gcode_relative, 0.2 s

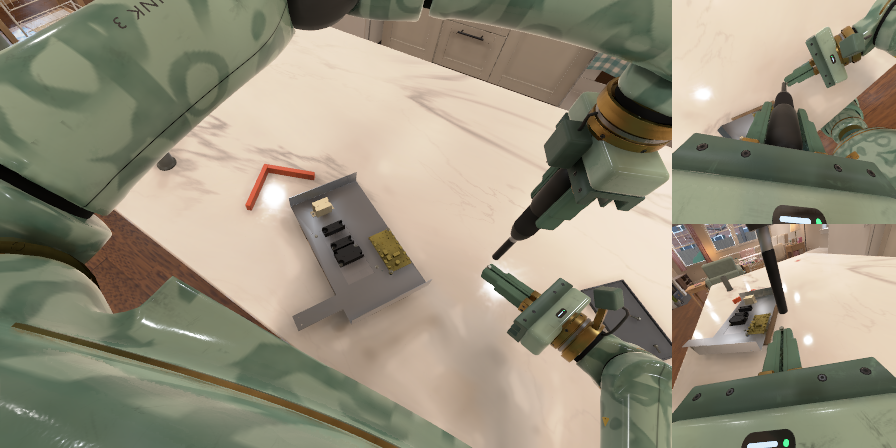R 432 -103 112, 43 87 -23, 90 -44 0, 2. L 446 -93 287, 0 1 -100, -96 -29 0, 34. Base. Head 28 58. Camera 127 32 600, 47 25 -85, 47 -88 0

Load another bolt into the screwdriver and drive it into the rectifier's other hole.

T1 G91 G1 X0.0 Y0.0 Z0.0 A0.0 B0.0 C0.0 S0.5
T2 G91 G1 X0.8 Y-1.7 Z-7.0 A0.3 B0.3 C-0.4 S24.6
